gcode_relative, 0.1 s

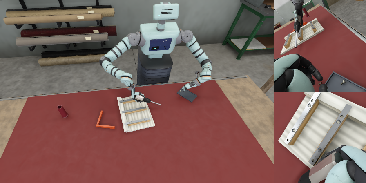R 563 -218 103, 27 88 -38, 22 -44 -87, 25, tips 6 21 104, 19 59 105, 3 59 104. L 473 159 55, -26 -7 -96, -28 96 0, 2, tips 15 -28 91, 15 -50 92, 5 -37 62. Base. Camera 1255 -362 981, -66 10 -75, 13 99 1

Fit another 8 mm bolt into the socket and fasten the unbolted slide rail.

T1 G91 G1 X0.0 Y0.0 Z0.0 A0.0 B0.0 C0.0 S10.4
T2 G91 G1 X-0.8 Y-0.6 Z-1.3 A0.0 B0.0 C0.0 S2.2
